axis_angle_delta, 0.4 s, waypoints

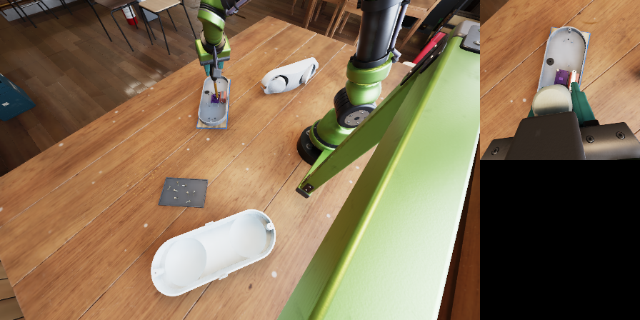R 457 82 172, 41 -23 -88, -50 -86 0, 34. Camera 21 451 527, 30 -36 -88, -77 -64 0

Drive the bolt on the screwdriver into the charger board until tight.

position: 0.1 -0.3 -1.3; rotation: -0.82 -0.56 -0.12 0.1; gripper: 0.1
